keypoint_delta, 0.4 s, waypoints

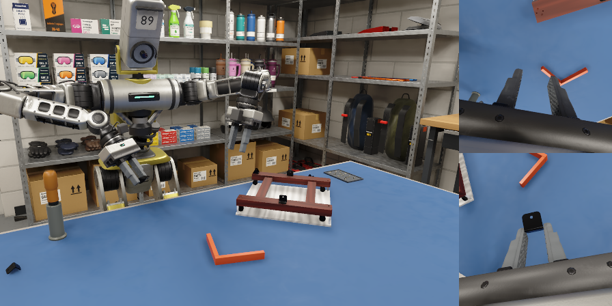R -259 342 953, 61 74 -28, -44 3 -90, 25. L 27 267 1048, -21 95 -21, 71 0 -70, 39. Base. Camera 507, 0 26 96, 100 -1 0

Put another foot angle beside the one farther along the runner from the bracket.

R492471531566387562604387562 L441446503443486494473486506 B500500500
